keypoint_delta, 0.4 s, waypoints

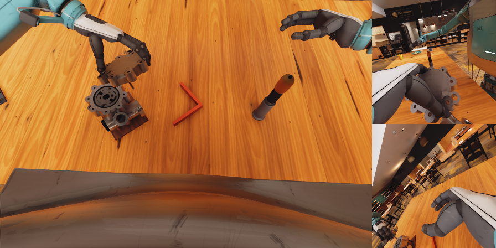R 266 313 396, -98 15 -11, -7 24 97, 48, tips 15 16 124, 21 78 125, 4 79 125. L -169 370 313, 18 83 -52, -98 12 -14, 96, tips 14 0 125, 19 -120 114, 3 -117 117. Base. Head 3 66. Camera 594, 0 92 40, 100 0 0

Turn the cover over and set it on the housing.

R500500499500498497500500505t500500500i500500500m500500500 L470505474458510564445537515t501482501i505504502m497509502
